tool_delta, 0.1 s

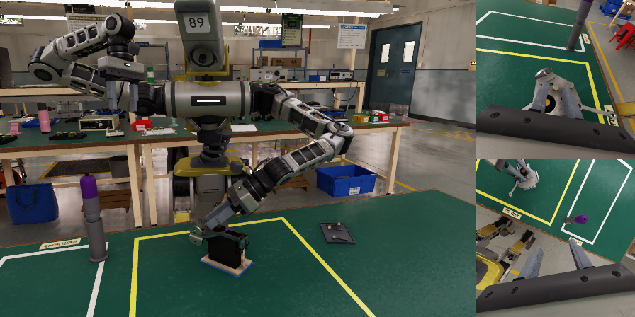R -308 96 838, 3 97 -24, -58 -18 -79, 52. L -69 368 707, -81 57 -17, -17 4 98, 27. Base. Camera 1234, 0 28 96, 100 1 0

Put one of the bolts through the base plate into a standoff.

L500500500500500500501 B500500500
